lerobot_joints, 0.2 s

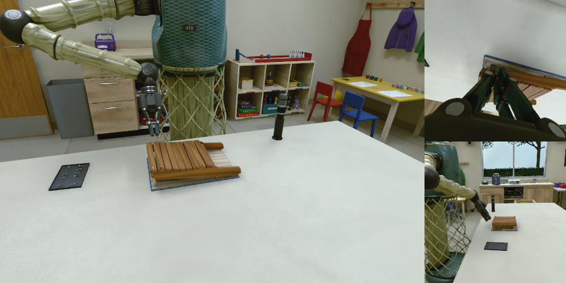R joints 73 54 66 136 23 69 90, 531 -144 99, 49 10 -86, -19 98 1, 6. Torso joints 784. Base. Camera 1463 5 517, -89 8 -45, 8 100 2
{"j1.pos": 72.9, "j2.pos": 53.7, "j3.pos": 66.4, "j4.pos": 135.9, "j5.pos": 23.0, "j6.pos": 69.5, "j7.pos": 89.5, "grip.pos": 5, "t1.pos": 784.3, "forward.pos": 0.0, "left.pos": 0.0, "turn_left.pos": 0.0}

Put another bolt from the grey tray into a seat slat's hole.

{"j1.pos": 72.7, "j2.pos": 53.7, "j3.pos": 66.2, "j4.pos": 135.7, "j5.pos": 22.7, "j6.pos": 69.1, "j7.pos": 89.5, "grip.pos": 0, "t1.pos": 784.4, "forward.pos": 0.0, "left.pos": 0.0, "turn_left.pos": 0.0}
